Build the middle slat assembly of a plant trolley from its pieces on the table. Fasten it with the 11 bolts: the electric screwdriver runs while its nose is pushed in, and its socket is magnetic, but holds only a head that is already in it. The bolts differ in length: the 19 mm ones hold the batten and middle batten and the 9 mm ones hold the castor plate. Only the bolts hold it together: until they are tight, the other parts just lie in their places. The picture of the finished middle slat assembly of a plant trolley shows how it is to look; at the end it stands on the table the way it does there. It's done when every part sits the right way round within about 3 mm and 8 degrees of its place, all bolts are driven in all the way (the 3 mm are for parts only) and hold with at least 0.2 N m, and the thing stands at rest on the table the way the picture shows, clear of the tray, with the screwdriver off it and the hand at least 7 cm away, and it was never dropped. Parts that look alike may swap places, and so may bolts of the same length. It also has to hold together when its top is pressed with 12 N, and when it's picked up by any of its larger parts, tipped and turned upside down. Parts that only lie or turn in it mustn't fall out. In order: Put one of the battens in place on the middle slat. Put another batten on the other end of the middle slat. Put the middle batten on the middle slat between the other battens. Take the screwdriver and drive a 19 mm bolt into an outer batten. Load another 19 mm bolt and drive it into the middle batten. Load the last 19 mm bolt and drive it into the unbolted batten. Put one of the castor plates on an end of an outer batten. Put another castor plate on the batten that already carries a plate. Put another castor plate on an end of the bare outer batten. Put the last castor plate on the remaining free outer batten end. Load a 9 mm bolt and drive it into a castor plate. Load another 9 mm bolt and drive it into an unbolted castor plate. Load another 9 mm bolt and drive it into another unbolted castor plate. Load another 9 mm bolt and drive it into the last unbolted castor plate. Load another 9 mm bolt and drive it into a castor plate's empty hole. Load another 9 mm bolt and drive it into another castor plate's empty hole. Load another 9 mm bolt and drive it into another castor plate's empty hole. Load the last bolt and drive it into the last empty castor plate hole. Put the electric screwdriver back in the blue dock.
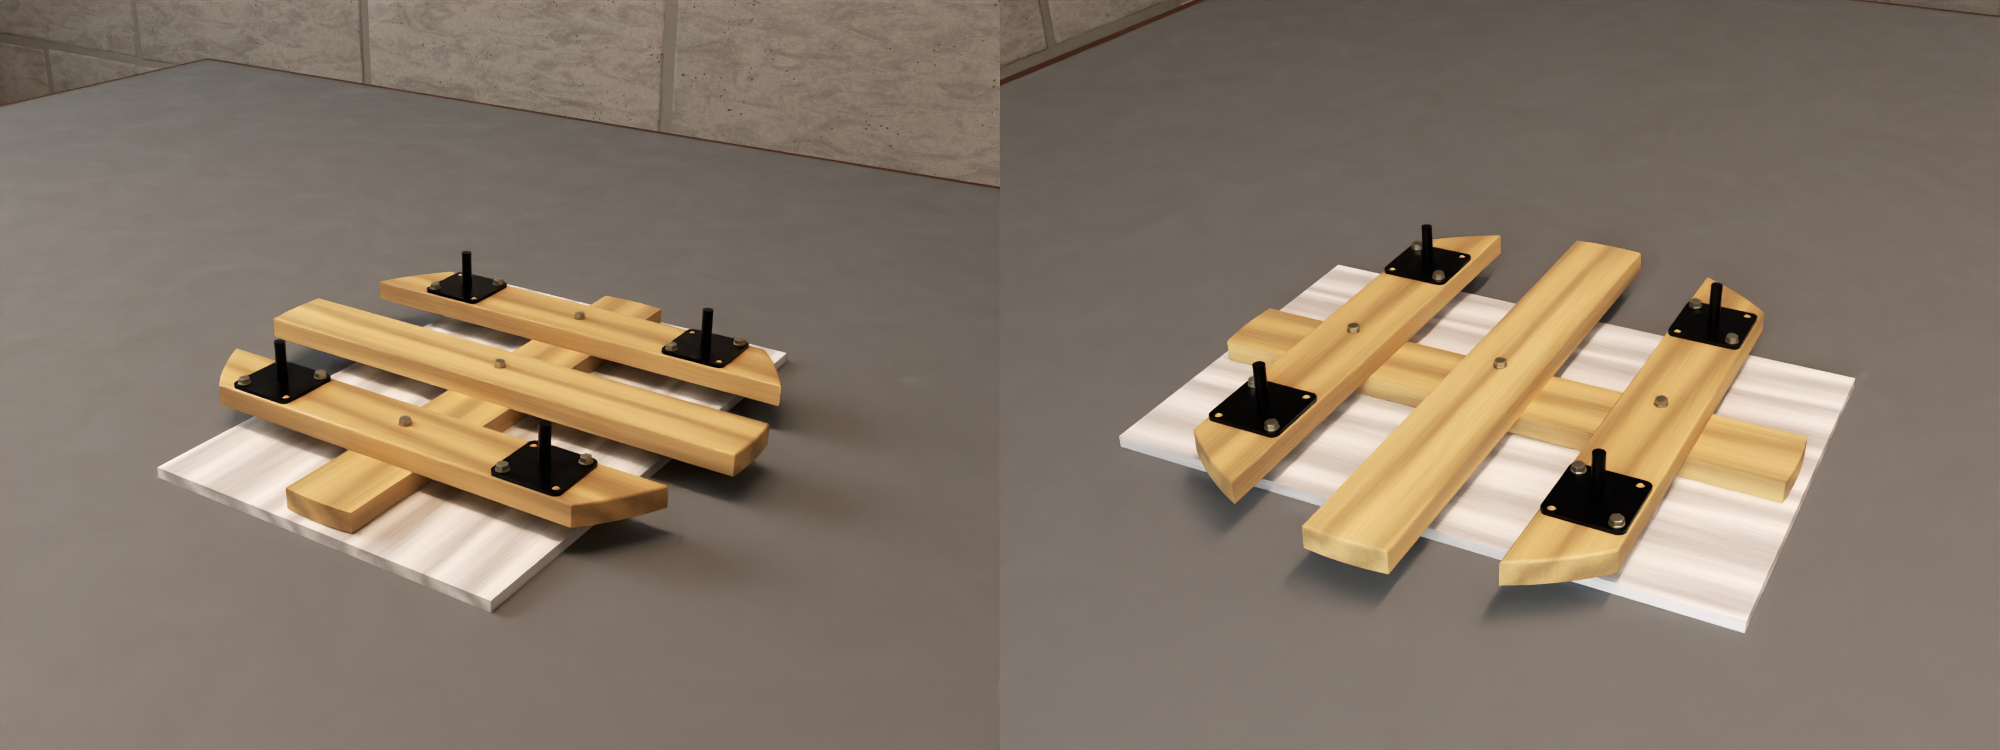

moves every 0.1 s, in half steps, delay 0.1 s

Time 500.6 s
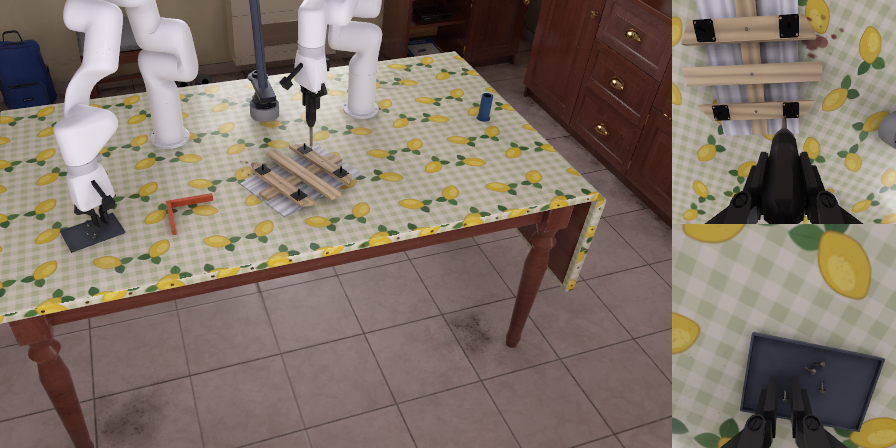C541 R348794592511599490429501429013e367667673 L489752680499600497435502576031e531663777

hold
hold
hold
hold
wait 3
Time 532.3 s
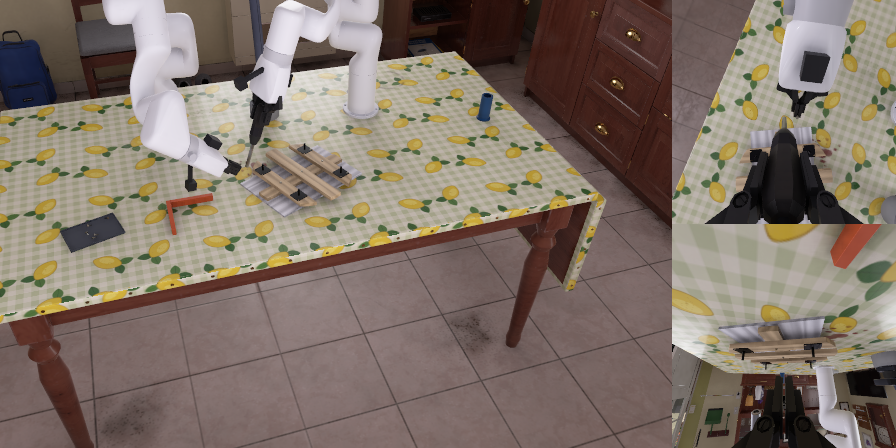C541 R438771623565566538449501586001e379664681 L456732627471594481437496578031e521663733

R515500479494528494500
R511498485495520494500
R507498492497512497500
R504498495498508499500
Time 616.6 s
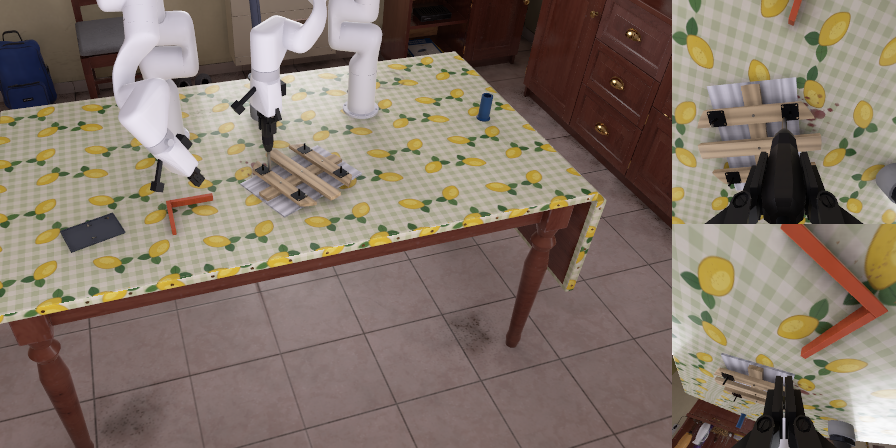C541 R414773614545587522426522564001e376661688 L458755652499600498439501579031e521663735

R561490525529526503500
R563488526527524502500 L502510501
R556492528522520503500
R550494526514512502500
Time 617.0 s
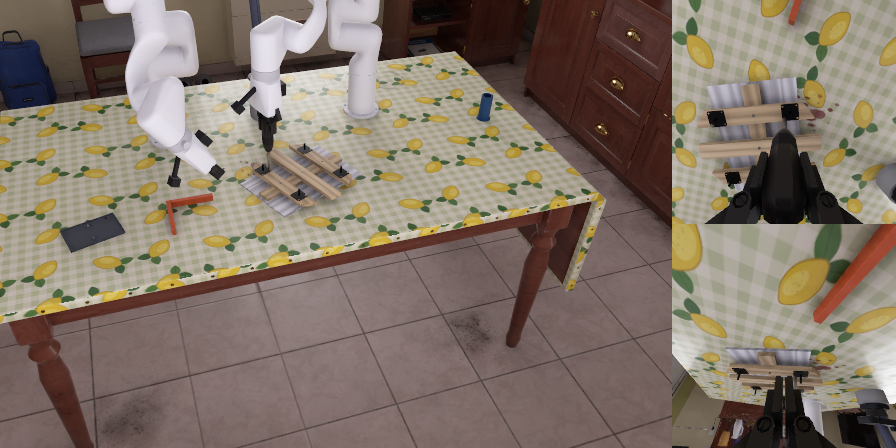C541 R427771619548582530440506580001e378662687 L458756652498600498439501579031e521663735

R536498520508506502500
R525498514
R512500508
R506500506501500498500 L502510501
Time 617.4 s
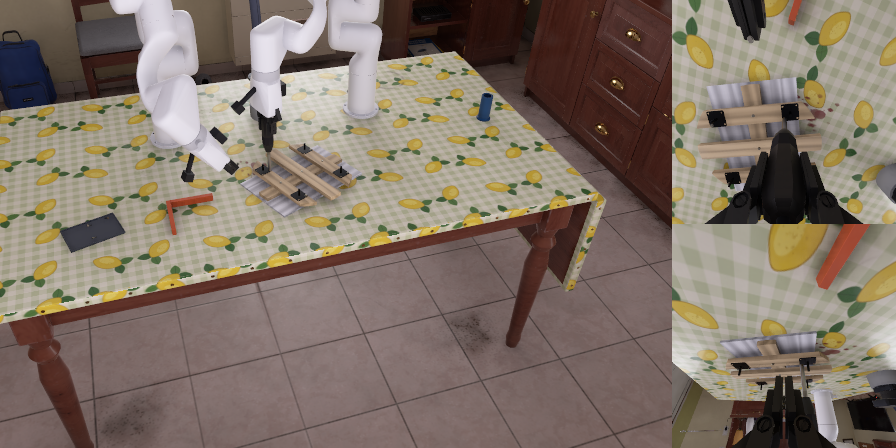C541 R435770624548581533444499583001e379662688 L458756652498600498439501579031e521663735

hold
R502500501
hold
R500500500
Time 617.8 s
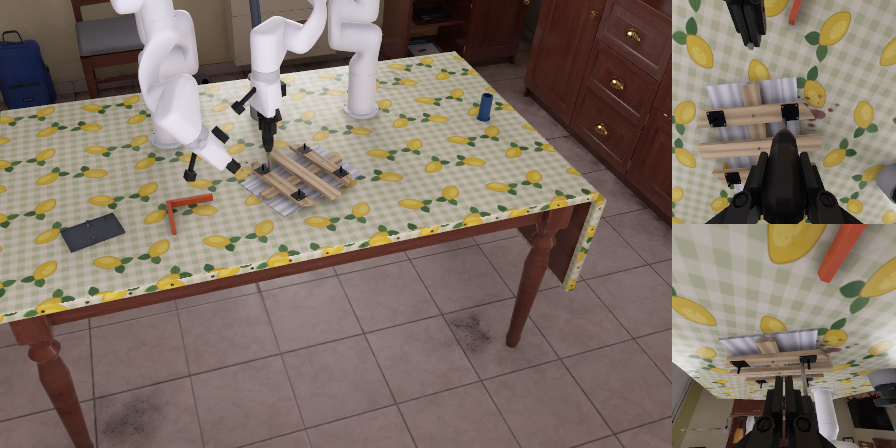C541 R436770624549581533444500583001e379662688 L458756652498600498439501579031e521663735

L500510500
hold
hold
L502510501
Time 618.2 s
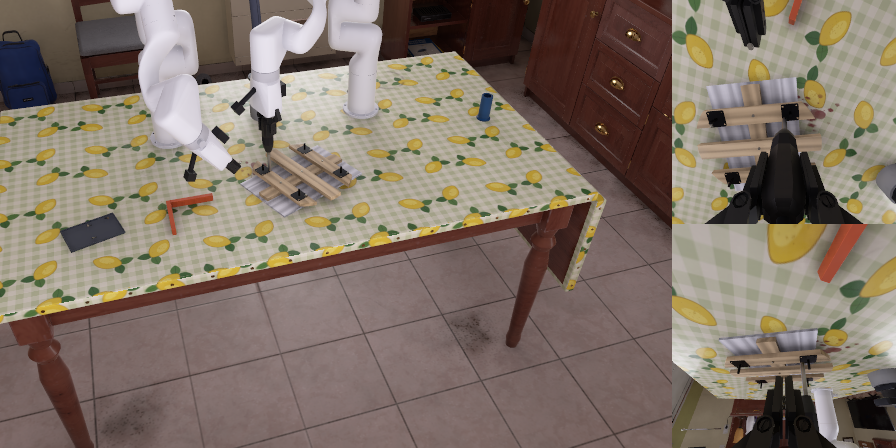C541 R436770624549581533444500583001e379662688 L458756652499600498439501579031e521663734

hold
hold
hold
hold
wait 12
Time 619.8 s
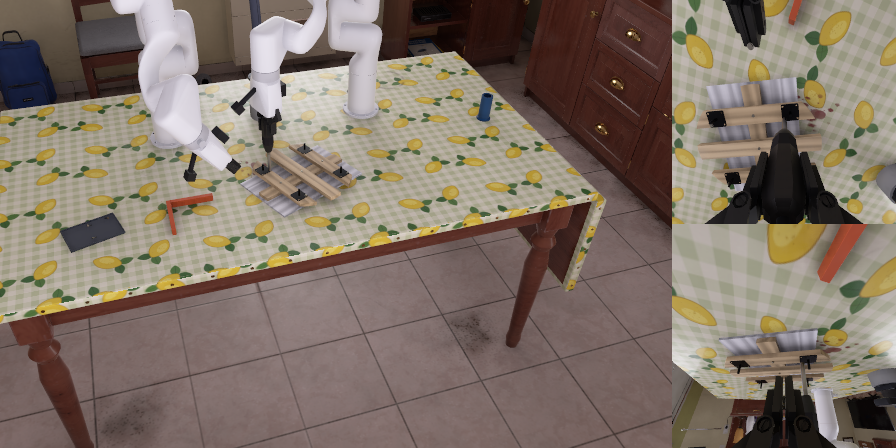C541 R436770624549581533444500583001e379662688 L458756652499600498439501579031e521663734

hold
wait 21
L505510506497500501500
L510506516493500502500
L518504524490500505500
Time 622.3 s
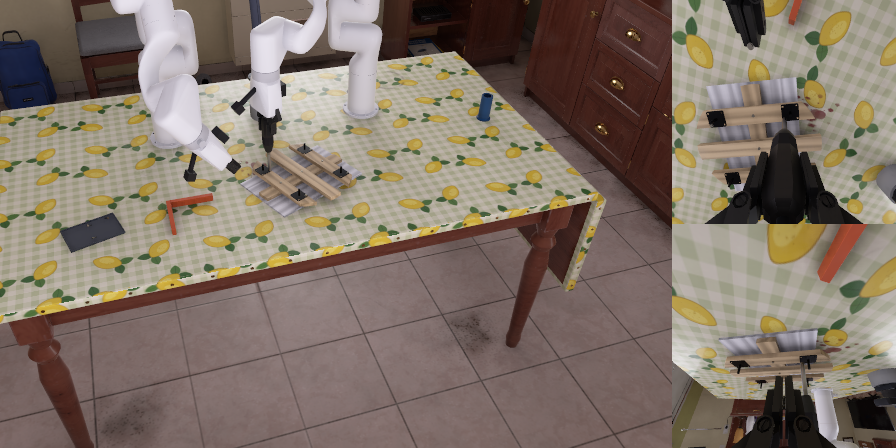C541 R436770624549581533444500583001e379662688 L458756653498600496439501579031e521662737

L520506531485500508500
L523510534484500512500
L522510536482500511500
L521512534482500511500
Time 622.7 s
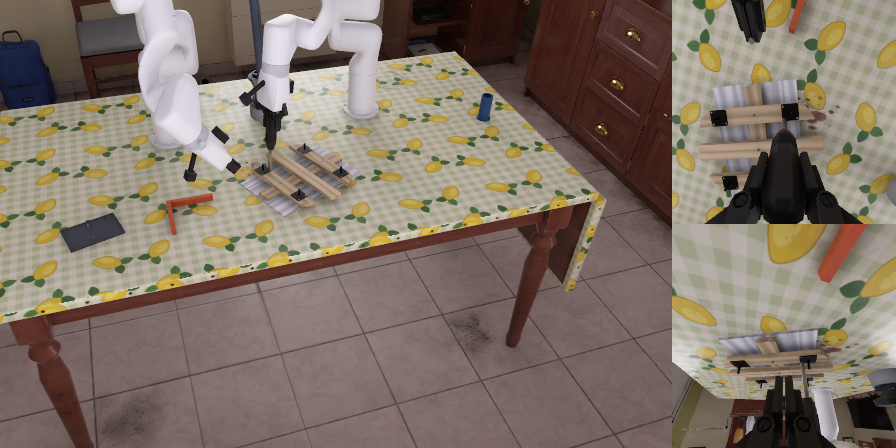C541 R436770624549581533444500583001e379662688 L461756657489598484438506579031e524660749

L519512533482500511500
L517510526485500508500
L513508519487500507500
L507498513492500504500
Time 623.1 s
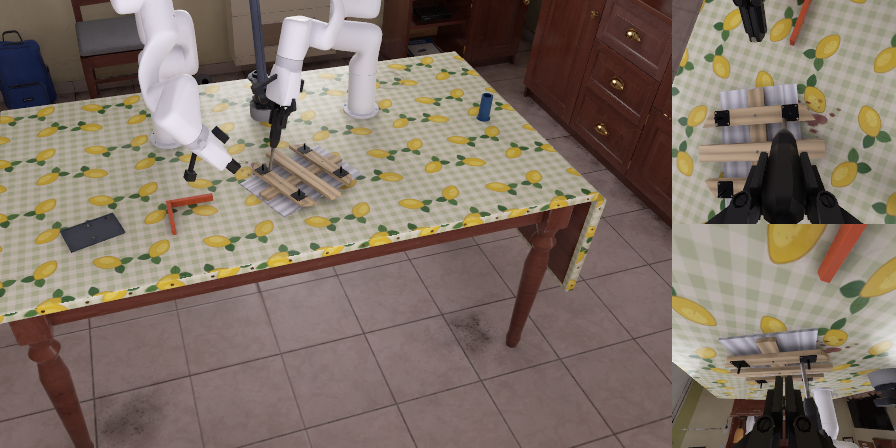C541 R436770624549581533444500583001e379662688 L465757663479593469438512577031e527660763

L503484505
L499462496
L498436480499500502500
L491422462501500503500
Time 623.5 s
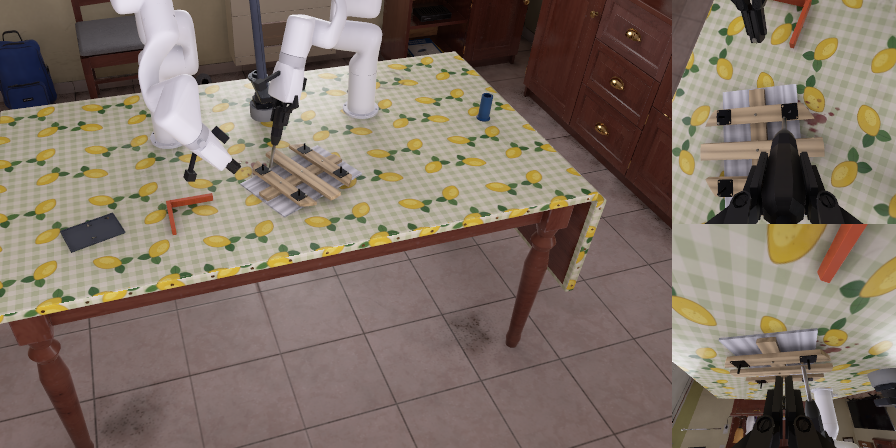C541 R436770624549581533444500583001e379662688 L466755665478592466438513577031e528661767

L484428436508502502500
L481436414510504503500
L481442406511504505500
L479444407511504505500
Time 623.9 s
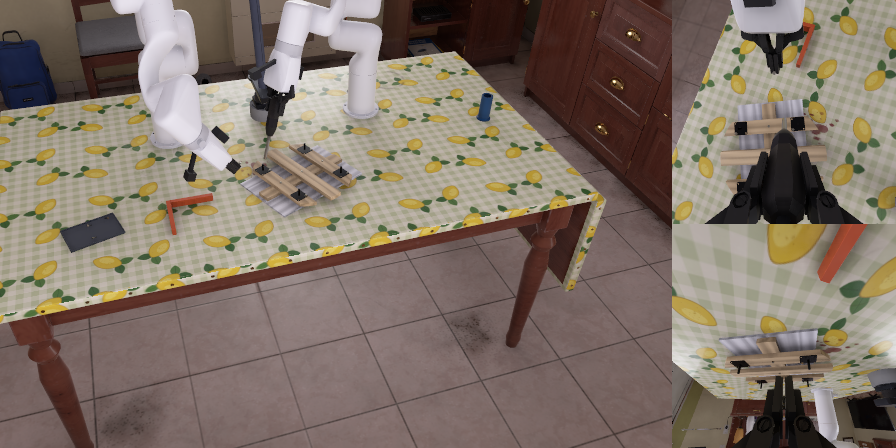C541 R436770624549581533444500583001e379662688 L463741653476593470438509578031e527660760

L479444406509504505500
L481452412509504505500
L478468428
L483488447503502503500
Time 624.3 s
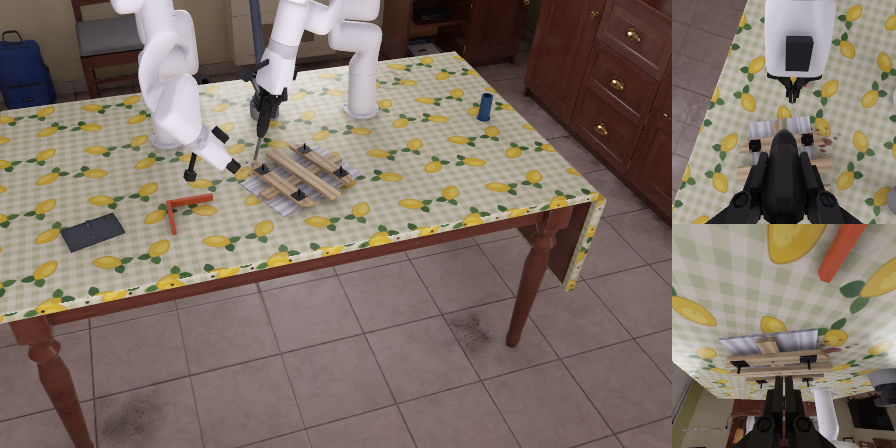C541 R436770624549581533444500583001e379662688 L459731634473594479441501580031e524661741

L486506471
L492510487
L493506496
L496504499
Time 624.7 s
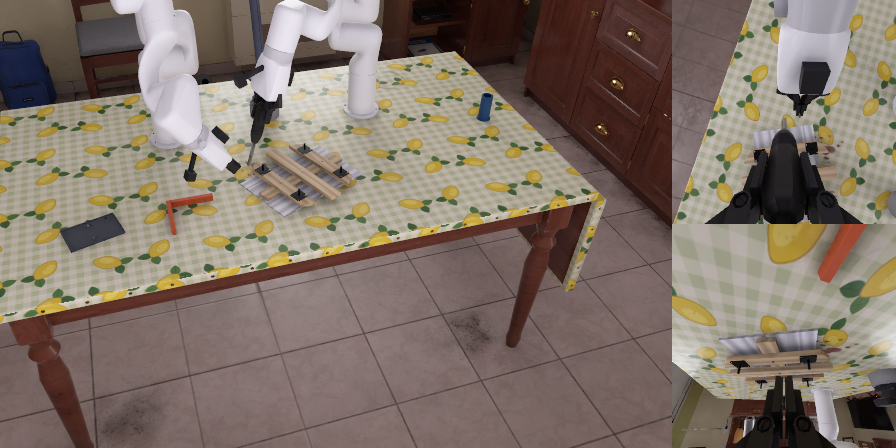C541 R436770624549581533444500583001e379662688 L456731627471594481441499581031e522663733

hold
hold
hold
hold
hold
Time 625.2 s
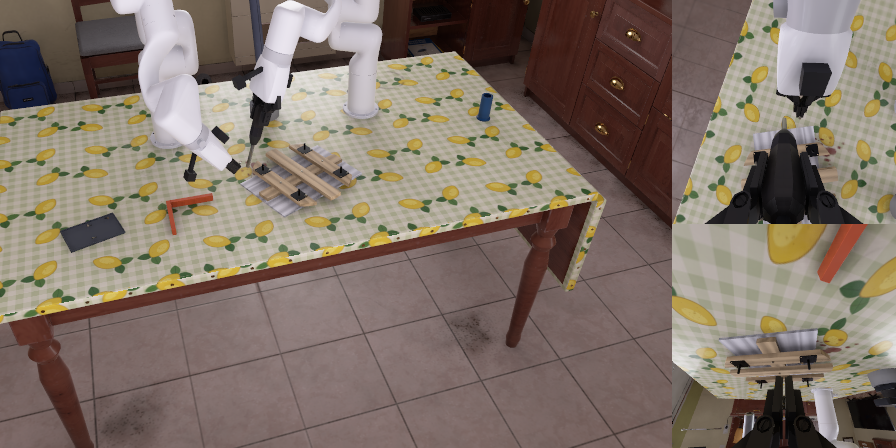C541 R436770624549581533444500583001e379662688 L456732626471594480441499581031e522663733

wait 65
R503500499500502500500
R507500492498508499500
R513500485497514497500
R519500479496520492500
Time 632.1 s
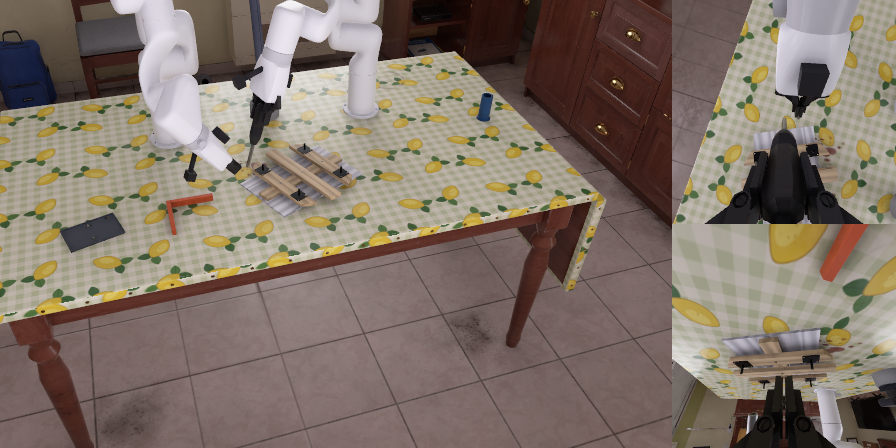C541 R437770623550581531448500585001e379662688 L456732626471594480441499581031e522663733

R520500477496522492500
R517500480496520492500
R513500485495514494500
R507500492497508497500
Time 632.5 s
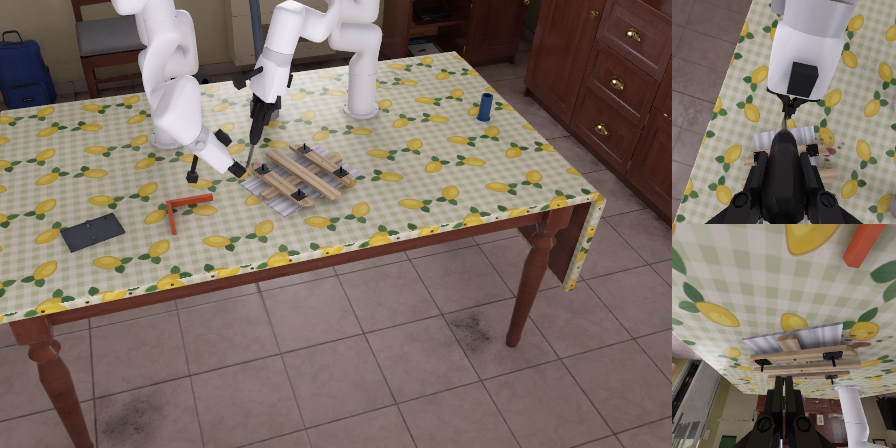C541 R441770619558578522460505591001e379662688 L456732626471594480441499581031e522663733

R504498495
R501496498500502500500
hold
R502496501
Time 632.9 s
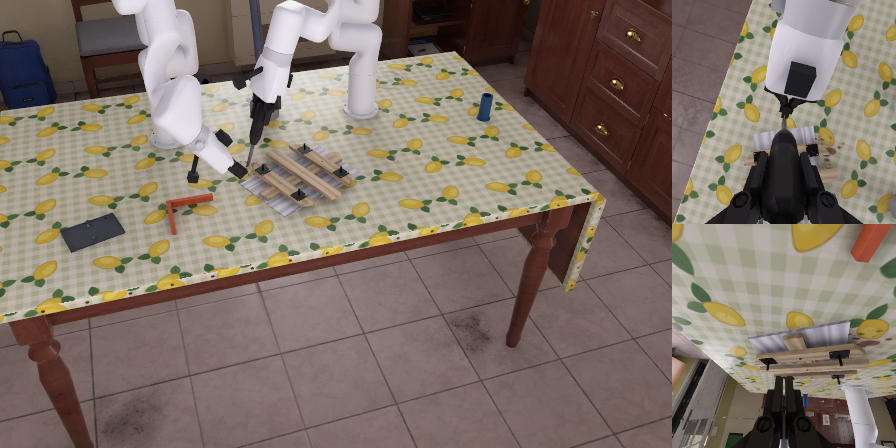C541 R442770618559578519462506592001e379661689 L456732626471594480441499581031e522663733

R502496501
R502494501
R499494502
hold
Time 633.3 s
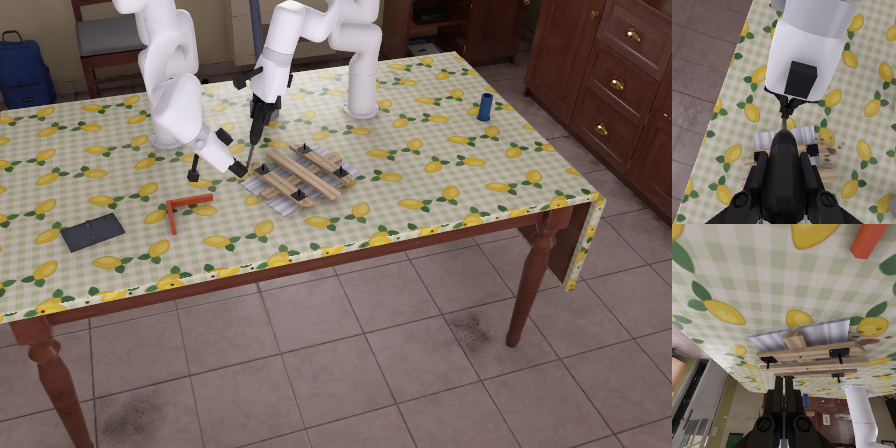C541 R442769618559578519462506592001e379661689 L456732626471594480441499581031e522663733

hold
hold
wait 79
R500502500500500500514
R500500500500500500503
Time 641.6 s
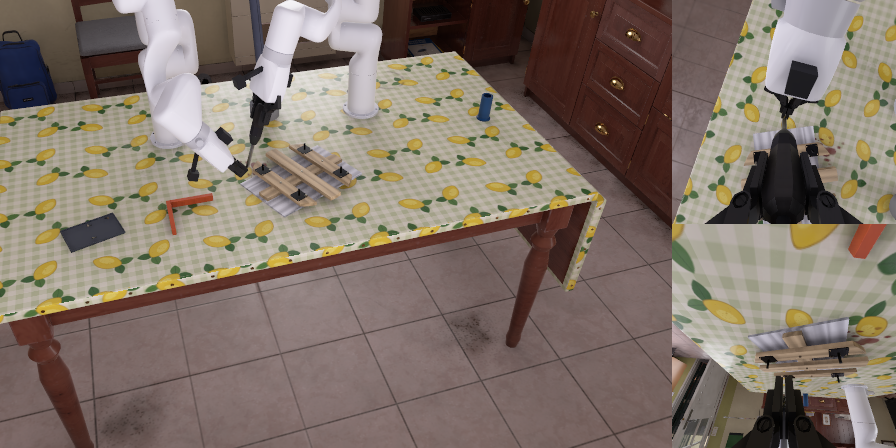C541 R442769618559578519462506592001e379661690 L456731627471594480441499581031e522663733

hold
R492500498
R481500494
R460498486496496499500
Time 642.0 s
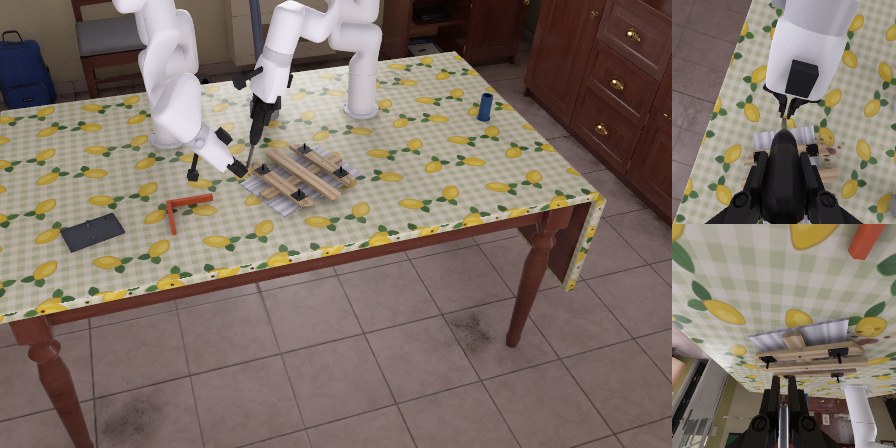C541 R441769618559578519462506592008e379661690 L456732627471594480441499581031e522663733

R447498481490486499500
R444500476484478499500 L507498504
R453502481480472498500 L518500510503500499500
R461506484478468497500 L542504521504500495500
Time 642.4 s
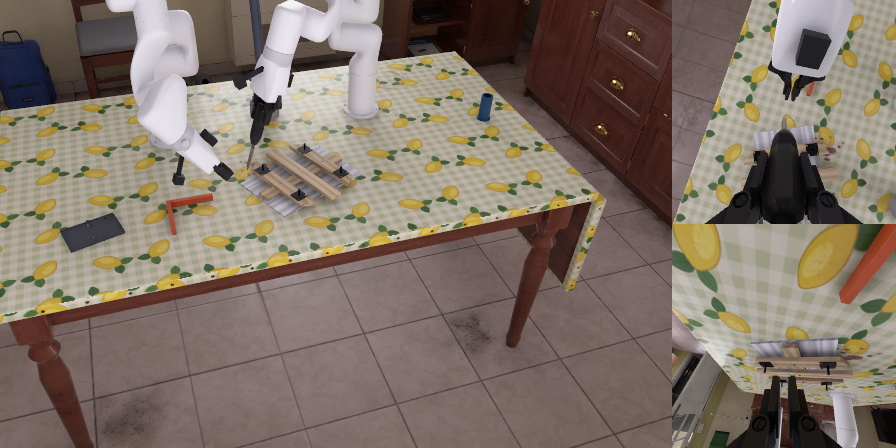C541 R431769614558579519452514587008e378661689 L457732627471594480441499581031e522663733

R462508482478468497500 L564512530507500492500
R467508485477468499500 L582514538507498490500
R467506485477468499500 L590520541509500486500
R470506489478468497500 L594520542509500486500
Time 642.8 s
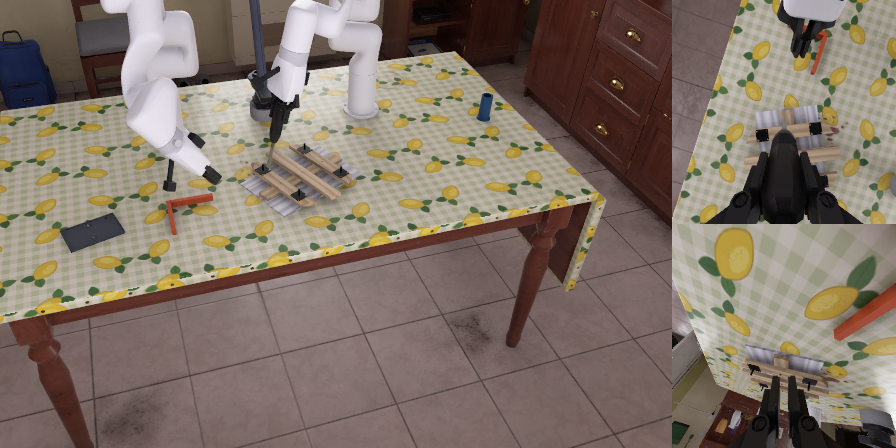C541 R423770611555582519435527571008e377662687 L470734634477596485441499580031e525661739

R468508488478466497500 L600522544509500484500
R464508487478466497500 L603520545511500485500
R467506485480468498500 L597518545511500485500
R464508487479468500500 L600522544509500486500
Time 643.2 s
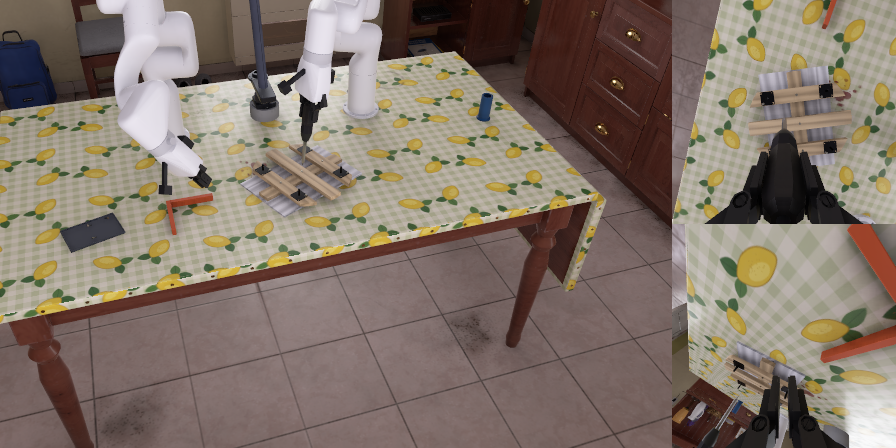C541 R417771609552584518421539548008e376662686 L490739642488599491441500581031e527660748

R468508488479466500500 L594528542508500488500
R466506487480466498500 L568538532507500490500
R464506487482466498500 L536546518504500493500
R464506487480466498500 L512544508
